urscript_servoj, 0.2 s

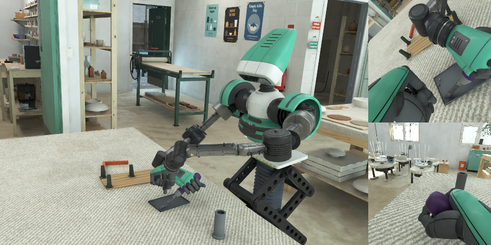R joints 49 16 -50 70 105 -84 -48, 403 50 49, -60 27 -75, 4 95 31, 0, tips 35 63 103, 19 35 71, 6 36 68, -9 33 63, -22 32 59. L joints 89 33 -91 71 113 -56 -53, 583 71 93, 0 1 -100, -16 99 1, 0, tips 21 -44 81, 18 -48 124, 6 -43 74, -10 -40 66, -22 -39 60. Torso joints 226. Base. Camera 1125 1152 686, -48 -84 -25, -88 48 5
servoj([0.8589, 0.2798, -0.8734, 1.2211, 1.8330, -1.4672, -0.8367]) # right
rq_move(255) # right
set_thumb([0.035, 0.063, 0.103]) # right
set_index([0.019, 0.035, 0.071]) # right
set_middle([0.006, 0.036, 0.068]) # right
set_ring([-0.009, 0.033, 0.063]) # right
set_little([-0.022, 0.032, 0.059]) # right
servoj([1.5533, 0.5747, -1.5891, 1.2439, 1.9740, -0.9783, -0.9224]) # left
rq_move(255) # left
set_thumb([0.021, -0.044, 0.081]) # left
set_index([0.018, -0.048, 0.124]) # left
set_middle([0.006, -0.043, 0.074]) # left
set_ring([-0.010, -0.040, 0.066]) # left
set_little([-0.022, -0.039, 0.060]) # left
set_torso([0.226])
set_base([0.000, 0.000, 0.0000])

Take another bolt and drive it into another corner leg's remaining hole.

servoj([0.7778, 0.2821, -0.8035, 1.2422, 1.8898, -1.4039, -0.9018]) # right
set_thumb([0.034, 0.065, 0.102]) # right
set_index([0.021, 0.045, 0.054]) # right
set_middle([0.007, 0.045, 0.057]) # right
set_ring([-0.011, 0.044, 0.055]) # right
set_little([-0.023, 0.042, 0.049]) # right
set_index([0.017, -0.048, 0.124]) # left
set_base([0.000, 0.000, -0.0001])
